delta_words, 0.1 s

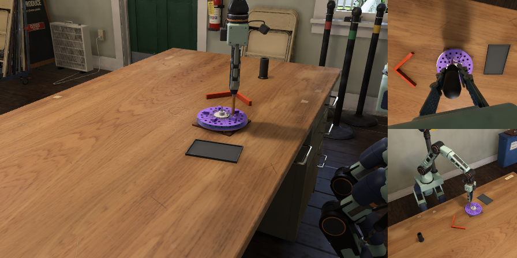R 131 359 1133, 0 100 0, -4 0 -100, 32. Base. Camera 509, 0 42 91, 100 -1 0

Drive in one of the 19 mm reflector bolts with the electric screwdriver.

R down 4 tipaway 0 close 32 B500500500
